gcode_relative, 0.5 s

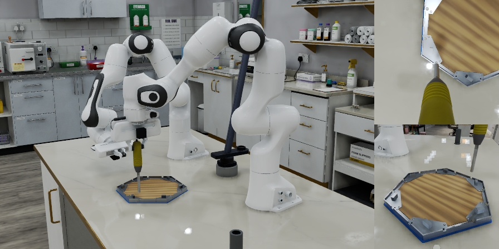R 429 -213 105, -21 94 -26, 98 21 0, 2. L 477 103 230, 0 -2 -100, -99 -11 0, 34. Camera 1062 1659 707, -45 -86 -23, -89 46 -2

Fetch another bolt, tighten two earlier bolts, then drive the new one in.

T1 G91 G1 X0.0 Y-0.1 Z0.0 A0.0 B0.0 C0.0 S0.3
T2 G91 G1 X1.1 Y2.6 Z-17.8 A0.0 B0.0 C0.0 S27.1
